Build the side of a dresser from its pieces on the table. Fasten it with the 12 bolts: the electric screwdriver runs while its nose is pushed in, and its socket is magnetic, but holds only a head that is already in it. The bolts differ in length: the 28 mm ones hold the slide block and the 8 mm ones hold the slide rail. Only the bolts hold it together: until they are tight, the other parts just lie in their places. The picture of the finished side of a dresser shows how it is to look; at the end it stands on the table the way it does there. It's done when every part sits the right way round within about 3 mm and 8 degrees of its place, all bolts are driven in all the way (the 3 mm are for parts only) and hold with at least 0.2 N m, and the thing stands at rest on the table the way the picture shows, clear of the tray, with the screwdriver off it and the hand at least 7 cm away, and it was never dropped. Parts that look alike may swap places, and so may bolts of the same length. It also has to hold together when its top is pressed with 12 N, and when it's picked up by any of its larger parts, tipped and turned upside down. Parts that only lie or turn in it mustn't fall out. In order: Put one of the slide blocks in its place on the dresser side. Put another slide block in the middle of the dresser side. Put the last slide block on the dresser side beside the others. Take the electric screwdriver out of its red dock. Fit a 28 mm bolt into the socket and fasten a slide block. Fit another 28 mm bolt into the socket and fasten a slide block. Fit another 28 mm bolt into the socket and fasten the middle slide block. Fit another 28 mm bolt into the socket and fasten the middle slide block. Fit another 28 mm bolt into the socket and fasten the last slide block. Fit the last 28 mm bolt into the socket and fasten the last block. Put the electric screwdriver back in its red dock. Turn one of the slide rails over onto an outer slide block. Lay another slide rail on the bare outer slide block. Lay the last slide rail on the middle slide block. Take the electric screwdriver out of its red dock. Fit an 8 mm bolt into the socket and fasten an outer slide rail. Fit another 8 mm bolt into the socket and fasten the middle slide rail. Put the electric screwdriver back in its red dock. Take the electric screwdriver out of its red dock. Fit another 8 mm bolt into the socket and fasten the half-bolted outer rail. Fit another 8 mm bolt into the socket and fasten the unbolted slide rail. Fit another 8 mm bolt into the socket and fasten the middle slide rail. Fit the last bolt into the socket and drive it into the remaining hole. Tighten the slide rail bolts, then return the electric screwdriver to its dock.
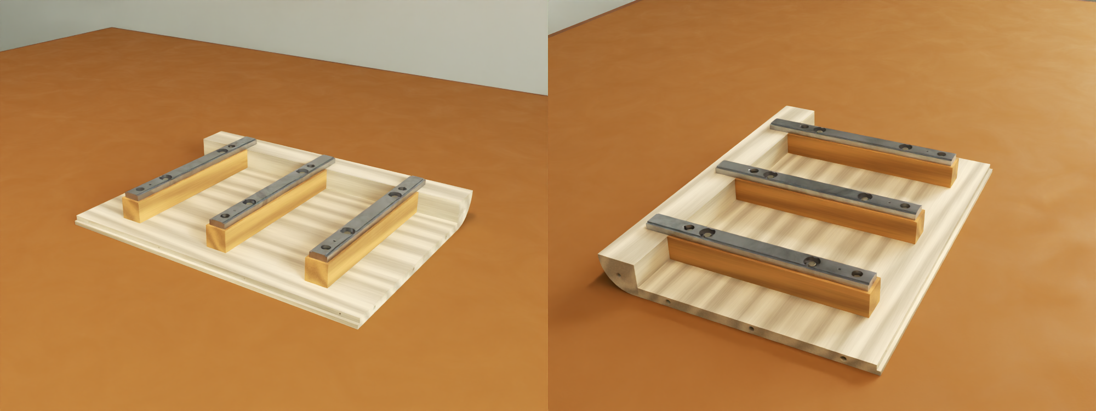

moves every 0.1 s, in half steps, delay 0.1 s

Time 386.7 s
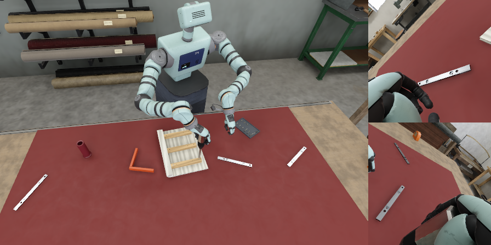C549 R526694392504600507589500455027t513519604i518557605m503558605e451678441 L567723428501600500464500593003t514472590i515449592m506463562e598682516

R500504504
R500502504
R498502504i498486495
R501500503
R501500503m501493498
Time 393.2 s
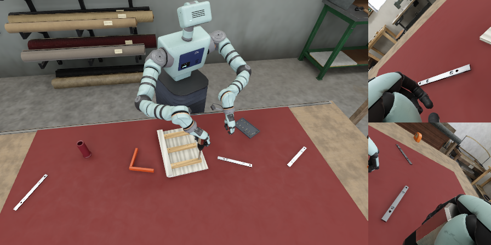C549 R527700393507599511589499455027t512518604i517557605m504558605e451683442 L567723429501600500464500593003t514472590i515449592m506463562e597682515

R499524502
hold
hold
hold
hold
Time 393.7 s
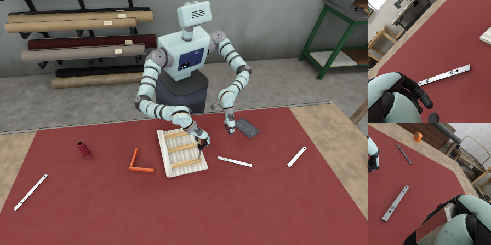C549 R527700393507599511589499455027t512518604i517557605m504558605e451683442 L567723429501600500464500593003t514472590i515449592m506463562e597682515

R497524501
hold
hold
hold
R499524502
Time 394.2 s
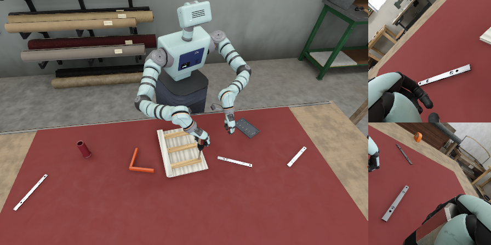C549 R527700393507599511589499455027t512518604i517557605m504558605e451683442 L567723429501600500464500593003t514472590i515449592m506463562e597682515

hold
R497526501
hold
hold
hold
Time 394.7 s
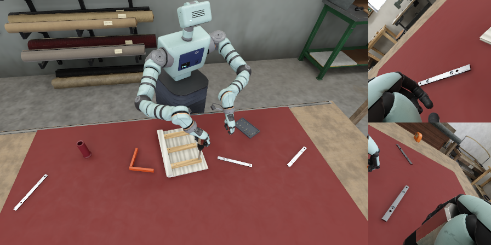C549 R527701394507599511589499455027t512518604i517557605m504558605e451683442 L567723429501600500464501593003t514472590i515449592m506463562e597682515

hold
hold
hold
hold
hold
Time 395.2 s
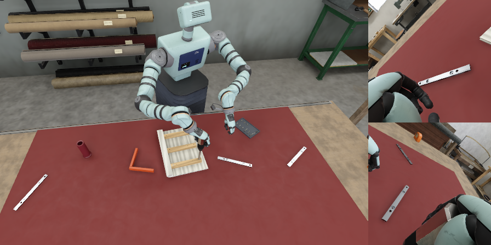C549 R527701393507599511589499455027t512518604i517557605m504558605e451683442 L567723429501600500464500593003t514472590i515449592m506463562e597682515

hold
hold
R497524501
hold
R498526499
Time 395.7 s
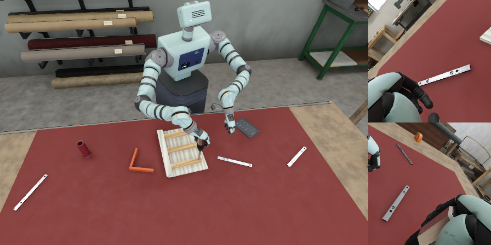C549 R527701394507599511590499456027t508518604i518555604m504559605e451683442 L567723429501600500464501593003t514472590i515449592m506463562e597682515

R498526499
hold
hold
R496528500
hold
hold
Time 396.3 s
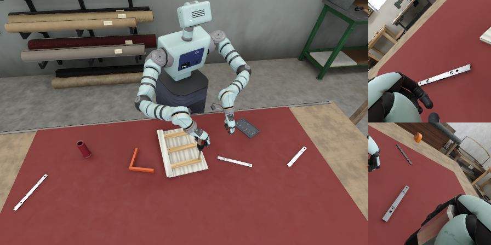C549 R527701394507599511589498455027t512518604i518555605m504558605e451683442 L567723429501600500464501593003t514472590i515449592m506463562e597682515

R498526499
hold
hold
R496528500
hold
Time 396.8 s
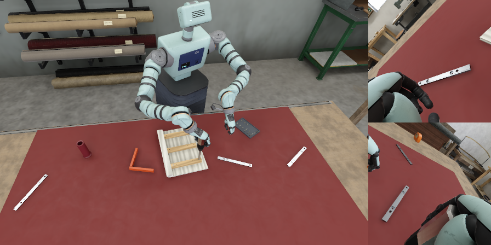C549 R527701394507599511589498455027t512518604i518555605m504558605e451683442 L567723429501600500464500593003t514472590i515449592m506463562e597682515

hold
hold
hold
hold
Re492494499
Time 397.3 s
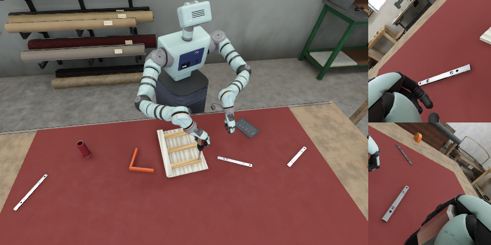C549 R527701394507599511589498455027t512518604i518555605m504558605e451683442 L567723429501600500464501593003t514472590i515449592m506463562e597682515

hold
hold
hold
hold
hold
hold
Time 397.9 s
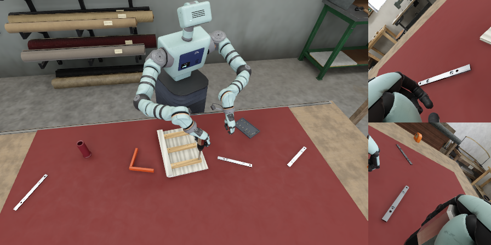C549 R527701394507599511589498455027t512518604i518556605m504558605e449681442 L567723429501600500464501593003t514472590i515449592m506463562e597682515

hold
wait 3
R497530501t501509498i500495499m500497499
Rt500501500i500499500m500499500
Rt500499500i500501500m500501500
Rt500499500i500502500m500502500
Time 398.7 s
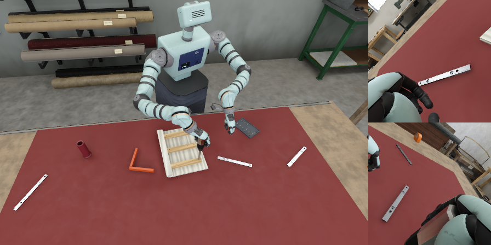C549 R527701394507599510589498455028t512517604i518556605m504559605e449681442 L567723429501600500464501593003t514472590i515449592m506463562e597682515

Rt500498500i500502500m500502500
Ri500502500m500502500
Rt500498500
hold
R496528498500500504500
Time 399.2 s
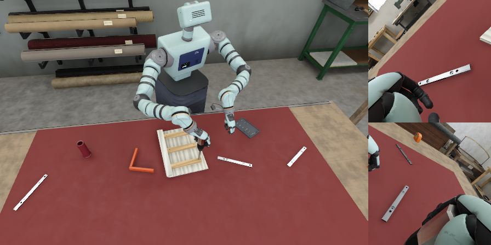C549 R527701394507599510589498455034t512514604i518559605m504562605e449681442 L567723429501600500464501593003t514472590i515449592m506463562e597682515

R495528496494500508500
R495528496494500508500
R496528498498500505500
Rt501500500i500501500m500495500
hold
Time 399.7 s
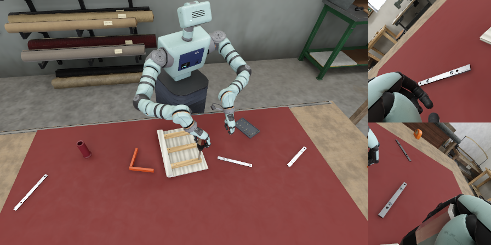C549 R527701393505600505589498455035t512514604i518560605m504562605e449681442 L567723429501600500464501593003t514472590i515449592m506463562e597682515

Rm500495500
Rt501504500i500499500m500499499
Rt501513499i499493499m500496499
Rt502522495i499487497m500494497
Rt502523493i499486496m500492497
Rt502524493i500485496m500491497
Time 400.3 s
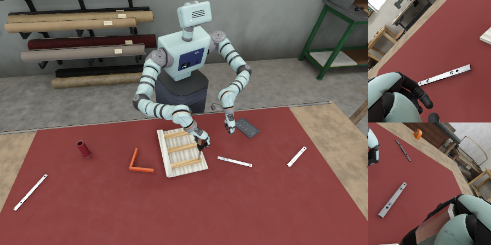C549 R527701393505600505589498455029t513517604i518559605m504558605e449681442 L567723429501600500464501593003t514472590i515449592m506463562e597682515

hold
hold
hold
Ri498486496
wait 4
Rt501513497i499492498m500495499
Rt500501500i500499500m500499500
Rt500499500i500501500m500501500
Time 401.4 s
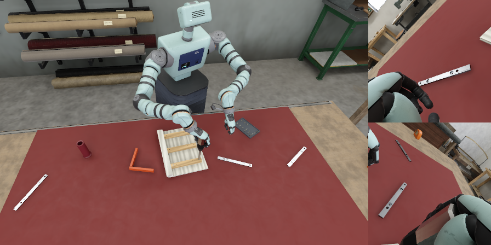C549 R527701393505600505589498455028t513518604i518558605m503558605e449681442 L567723429501600500464501593003t514472590i515449592m506463562e597682515

Rt500499500i500501500m500502500
Rt500499500i500502500m500502500
Rt500498500i500502500m500502500
hold
hold
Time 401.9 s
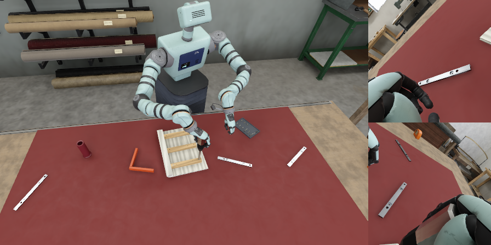C549 R527701393505600505589498455035t513514604i518562605m503561605e449681442 L567723429501600500464501593003t514472590i515449592m506463562e597682515

R496528498500500504500t500501500i500501500m500502500
R496528498497500507500t500501500
R496528498496500509500
R496528498
R496528498500500504500t500505500i500495500m500495500
hold
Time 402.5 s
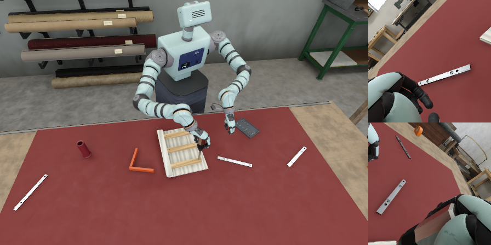C549 R526701392502600501589499455035t513515604i518562605m503563605e449681442 L567723429501600500464501593003t514472590i515449592m506463562e597682515

Rt499500500i500495500m500495500
Rt500499500i499500500m500494500
R497526501 L502498501500502500500
R497522501t500509499i500494499m501498499 L507494503500506500500
R496514500t501518496i500488497m501495497 L513490510499512502500
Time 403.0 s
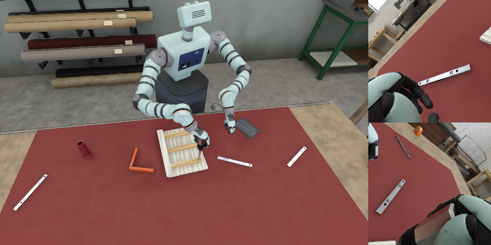C549 R526701392502600500589498455031t513515605i517560606m503557606e448681442 L568723429501600500464501593003t514472590i515449592m506463562e598682516

R495506502501500503500t502526493i500483495m501492496 L522490519501520503500
R489502506499500497500 L528492526501528503500
R477500512494500489500t502525493i499482495m500491497 L534494531500534504500
R468502518491500481500 L536496536502536505500
R461508522489498475500 L536496538503536503500
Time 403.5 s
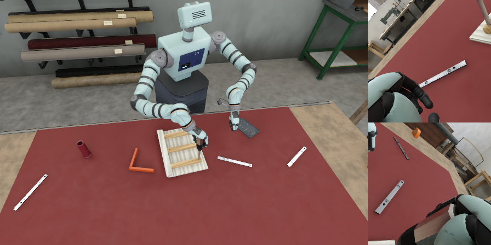C549 R524701392506600498589494455027t513518605i519558605m503556605e443682443 L574721434499600500485500599003t514472590i515449592m506463562e608683523

R457512522487498475500i499482494m501492497 L537498539503536503500
R457516522488500473500 L539498535502536505500
R460514521488500473500 L540500533502536505500
R460510521488500477500 L538500532503536503500
R468500516490500482500 L538500532503536503500
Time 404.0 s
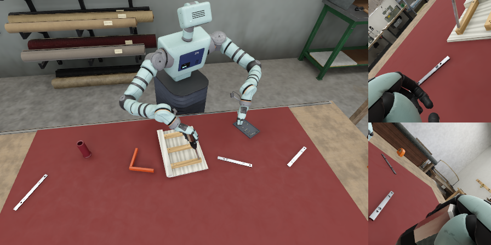C549 R514702398532594486584466458027t513518605i519558606m503556605e425692455 L584721444496600502519498598003t514472590i515449592m506463562e618684534

R482482511494498489500t503524492 L536500536503536503500
R492464507500494496500t503525492 L534498537503536503500
R501456507503490503500m500493497 L536500538503536503500
R510456507505484509500 L536502538505536502500
R518466508507476514500 L536502538505536502500
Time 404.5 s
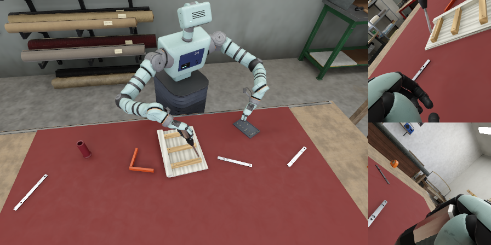C549 R510696400539591485583458464026t513518605i519558606m503556605e420690456 L595721454494600507554497584003t514472590i515449592m506463562e623685541

R522476510506472516500 L536500538504536502500
R521480512503470517500 L538496537504536502500
R522482514499470517500 L539494535504536502500
R525482518496470518500 L535494534504536502500
R524484520494470517500m501494498 L534496533505536502500
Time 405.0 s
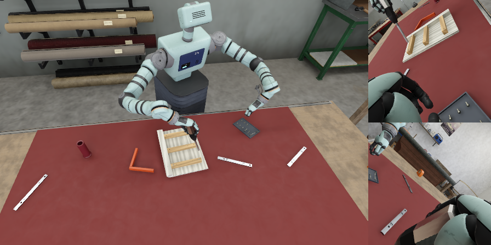C549 R515692402528596496595471484026t513518605i519558606m503555605e428684449 L604721463496599511578496563003t514472590i515449592m506463562e624684543

R523486521493468516500 L535498535506536501500
R523490526493468516500 L535498535504536500500
R524492529490470517500 L533498535504536500500
R524492529489470515500 L532498536505536498500
R523494528489470515500t504525492 L533500539505536498500
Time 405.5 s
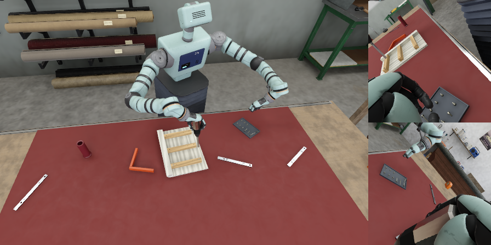C549 R521690408513599496598488515026t513518605i519558606m504556605e439678444 L614721471499599516594496533003t514472590i515449592m506463562e623681540

R520496529489470515500i498482494 L536500538505536498500
R519498531488468512500 L536498536505536498500
R516498532486468511500 L533498535506534496500
R516498532486470511500 L527500532504532495500
R514498533486470511500 L521502527503526497500
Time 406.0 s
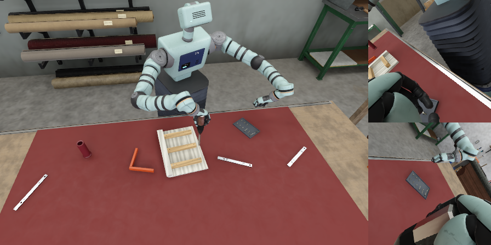C549 R527691415503599486590504544026t514518605i519558606m504556605e448675441 L624721481506598518600494499003t514472590i515449592m506463562e623677538

R511500534485470509500 L511502518503516499500
R511500534485468509500 L504500511501508498500
R509502535485468509500
R507500534484470506500
R507502534484468506500 L498498504
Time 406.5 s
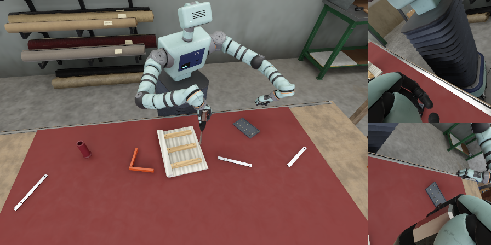C549 R530692423500596472572519566026t514518605i519558606m504556605e453673440 L628722484509598519599493485003t514472590i515449592m506463562e623676538

R503502532485468504500
R499504530483468503500t502525492e513514501
R498506530483468503500
R498506530484470502500
R498506530484468502500
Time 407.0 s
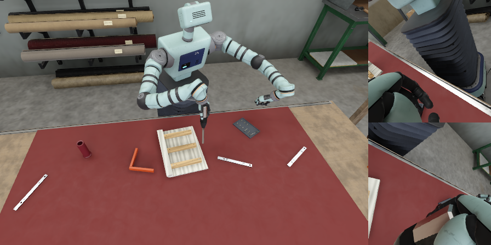C549 R531694430507590458549534581026t513518605i519558606m504556605e455675440 L628722484510598519599493485003t514472590i515449592m506463562e623676538

R496506529484468502500
R494508528483468499500
R493508525484468497500
R490506522486468498500
R488506521484468497500
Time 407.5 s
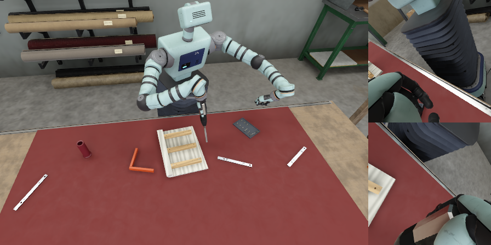C549 R531697437522583448523547585026t513518605i519558606m504556605e454679441 L628722484510598519599493485003t514472590i515449592m506463562e623676538

R489508519484468497500
R489508519485468495500e493532510
R488508517485468495500
R487508514485470495500
R488508512487470494500
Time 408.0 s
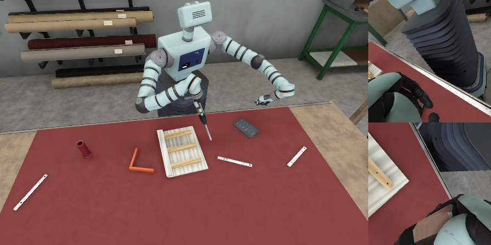C549 R529700442541573446499560580026t513519605i519558606m504556605e450686443 L628722484510598519599493485003t514472590i515449592m506463562e623676538

R491506511487468494500
R491506509485466493500
R490508507486468492500e492546523
R489508504487468490500
R492508503487468490500
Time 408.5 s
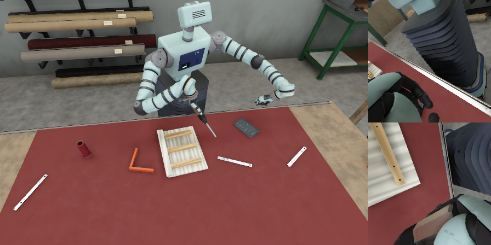C549 R527703444562563453481570568026t513519605i519558606m504556605e446695448 L628722484510598519599493485003t514472590i515449592m506463562e622676537

R493508501487468490500
R492508499489468491500
R494508499490468489500
R495508498490468489500
R497508497490468489500m500495499e509544528
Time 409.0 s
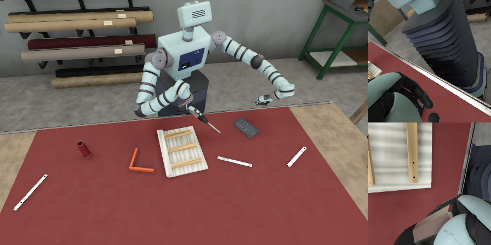C549 R526706444580551469469580552026t513519605i519558606m504556605e444707455 L628722484510598519599493485003t514472590i515449592m506463562e622676537

R498506495490470489500
R499504493492476490500t503524492m500494498
R498502495494482493500
R498500499497490497500
R499498502499496497500
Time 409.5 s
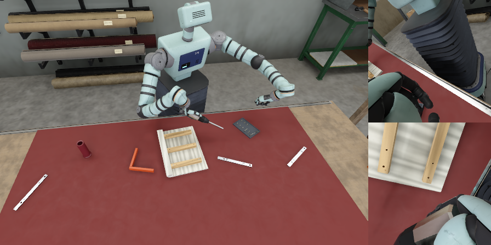C549 R526708442590542487465586538026t513519604i518559606m503556605e445715461 L628722484510598519599493485003t514472590i515449592m506463562e622676537

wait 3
Rt502524492
hold
hold
Ri498481493
hold
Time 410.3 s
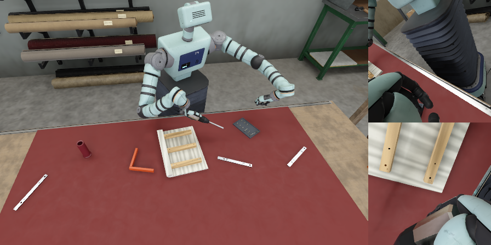C549 R526708442591541489466586537026t513519604i518559606m503556605e445716462 L628722484510598519599493485003t514472590i515449592m506463562e622676537

hold
Ri500481494
hold
hold
hold
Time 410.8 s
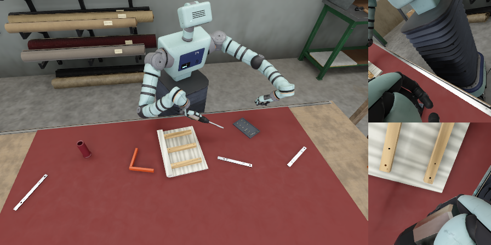C549 R526708442591541489466586537026t514519604i518559606m503556605e445716462 L628722484510598519599493485003t514472590i515449592m506463562e622676537

hold
hold
hold
hold
Rt501524492
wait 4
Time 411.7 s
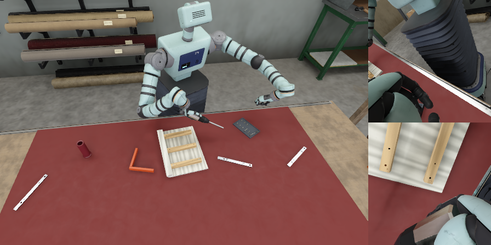C549 R526708442591541489466586537026t512519604i518559606m503556605e445716462 L628722484510598519599493485003t514472590i515449592m506463562e622676537

Rt503523492
hold
hold
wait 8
Ri498480493
hold
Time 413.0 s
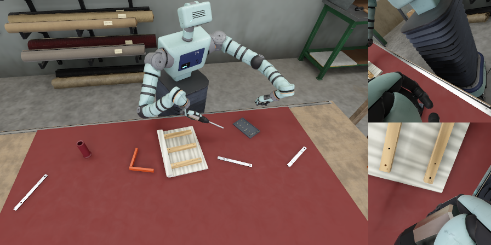C549 R526708442591541489466586537026t513519604i518559606m503556605e445716462 L628722484510598519599493485003t514472590i515449592m506463562e622676537

hold
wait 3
Ri500481494
hold
Rt501523492
hold
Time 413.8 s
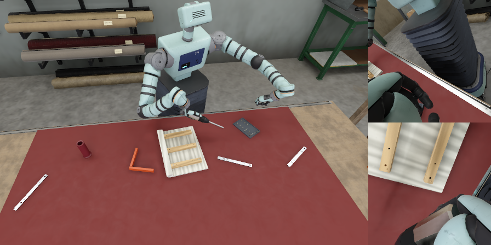C549 R526708442591541489466586537026t513519604i516559605m503556605e445716462 L628722484510598519599493485003t514472590i515449592m506463562e622676537

hold
hold
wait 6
Rt501523493
hold
Ri501481494
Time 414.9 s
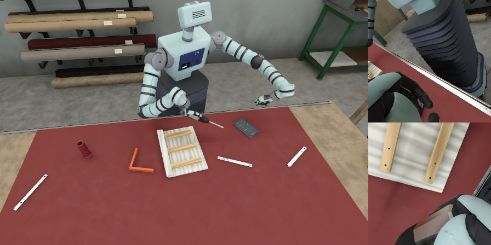C549 R526708442591541489466586537026t513519604i516559605m503556605e445716462 L628722484510598519599493485003t514472590i515449592m506463562e622676537

hold
hold
hold
hold
hold
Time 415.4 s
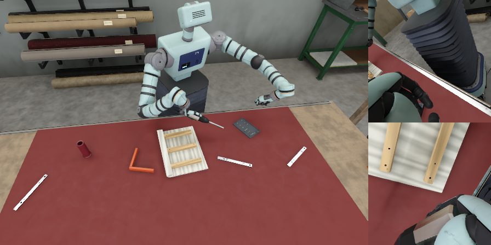C549 R526708442591541489466586537026t511519604i519559606m503556605e445716462 L628722484510598519599493485003t514472590i515449592m506463562e622676537

hold
Ri498481493
hold
Rt503523492
hold
hold
Rt504524493
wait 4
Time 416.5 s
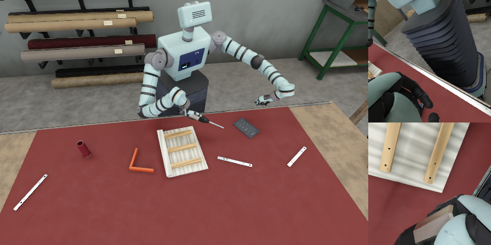C549 R526708442591541489466586537026t512519604i518559605m503556605e445716462 L628722484510598519599493485003t514472590i515449592m506463562e622676537

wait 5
Rt504524492
hold
hold
hold
hold
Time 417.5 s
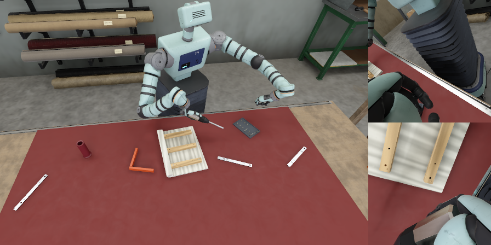C549 R526708442591541489466586537026t513519604i518559605m503556605e445716462 L628722484510598519599493485003t514472590i515449592m506463562e622676537

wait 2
B500500497
B500500487
B500500472
B500500457
B500500445
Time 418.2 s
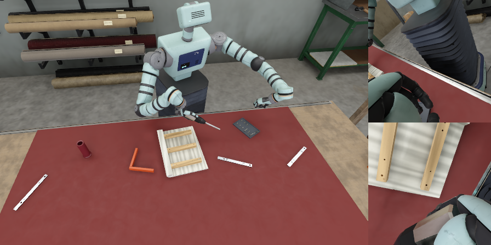C549 R519708441590541483468586539026t513519604i518559605m503556605e441716464 L623723477511598518598493479003t514472590i515449592m506463562e621676532

B500500436
Ri498480493 B500500432
B500500431
B500500435
B500500442
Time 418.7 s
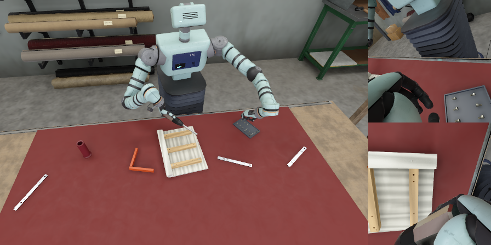C549 R487708440583541462478586545026t513519604i517559605m503556605e418716481 L597722449515598515589493456003t514472590i515449592m506463562e610676504

L500496504500500500500 B500500453
Rm501495499 B500500467
B500500483
B500505495
Rt501523492 B500517500
